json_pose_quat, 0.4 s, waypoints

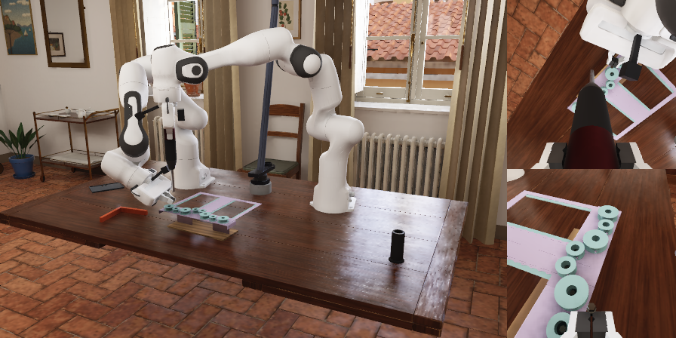R 554 -79 124, -23 84 -49, 96 28 2, 2. L 592 -36 375, 0 0 -100, -79 -61 0, 37. Camera 1797 916 669, -85 -45 -27, -46 89 -1
{"right": {"position": [0.554, -0.079, 0.124], "rotation": [0.398, -0.513, -0.695, -0.310], "gripper": 0.002}, "left": {"position": [0.592, -0.036, 0.375], "rotation": [0.002, -0.898, 0.440, 0.000], "gripper": 0.037}}

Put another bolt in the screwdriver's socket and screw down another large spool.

{"right": {"position": [0.587, -0.045, 0.137], "rotation": [0.438, -0.551, -0.563, -0.432], "gripper": 0.000}, "left": {"position": [0.592, -0.035, 0.376], "rotation": [0.002, -0.897, 0.441, 0.000], "gripper": 0.027}}
